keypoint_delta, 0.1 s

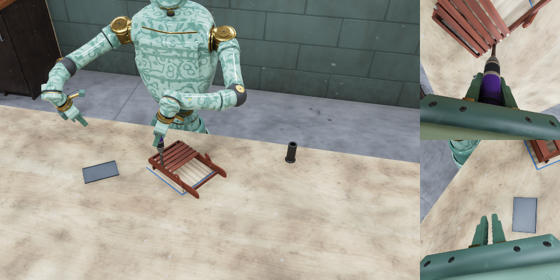R -549 1022 1328, 34 91 26, 60 0 -80, 9. L -218 1009 1190, -35 94 4, -14 -1 -99, 31. Base. Camera 1214, 0 65 76, 100 0 0

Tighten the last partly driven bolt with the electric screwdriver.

R500500500497500503503500496 L500499500504499530495499469
